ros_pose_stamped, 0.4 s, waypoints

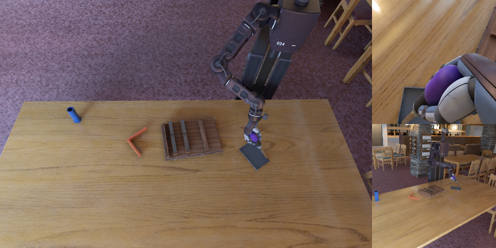R 550 -58 138, 35 64 -68, 48 -75 -46, 23, tips 13 21 104, 19 56 105, 5 58 104, -9 36 47, -18 35 42. Base. Camera 1162 -314 1180, -52 -9 -85, -21 98 2
pose: {position: {x: 0.5505, y: -0.0575, z: 0.1376}, orientation: {x: -0.898, y: -0.182, z: -0.258, w: 0.306}}
gripper: {position: 0.0227}
thumb: {thumb_x: 0.0126, thumb_y: 0.0215, thumb_z: 0.1045}
index: {index_x: 0.0191, index_y: 0.0559, index_z: 0.1047}
middle: {middle_x: 0.0054, middle_y: 0.0576, middle_z: 0.1043}
ring: {ring_x: -0.0085, ring_y: 0.0357, ring_z: 0.0467}
little: {little_x: -0.0181, little_y: 0.0349, little_z: 0.0425}
base: {forward: 0.0000, left: 0.0000, turn_left: 0.000}

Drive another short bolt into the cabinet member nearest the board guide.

pose: {position: {x: 0.5413, y: -0.0801, z: 0.1165}, orientation: {x: -0.879, y: -0.064, z: -0.260, w: 0.394}}
gripper: {position: 0.0079}
thumb: {thumb_x: 0.0144, thumb_y: 0.0372, thumb_z: 0.1004}
index: {index_x: 0.0183, index_y: 0.0488, index_z: 0.1030}
middle: {middle_x: 0.0052, middle_y: 0.0503, middle_z: 0.1022}
ring: {ring_x: -0.0086, ring_y: 0.0356, ring_z: 0.0468}
little: {little_x: -0.0175, little_y: 0.0341, little_z: 0.0432}
base: {forward: 0.0000, left: -0.0001, turn_left: 0.000}
